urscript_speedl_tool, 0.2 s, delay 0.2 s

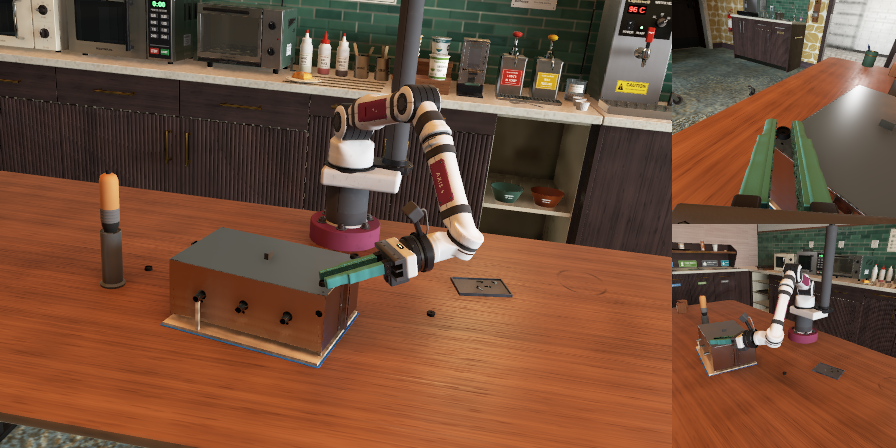R 25 452 969, -92 21 -35, -35 0 94, 15. Camera 1355, 3 35 94, 100 -8 0

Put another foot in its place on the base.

speedl(in_tool([-0.037, 0.000, 0.008, 0.00, 0.00, 0.00]), a=5)
rq_move(225)
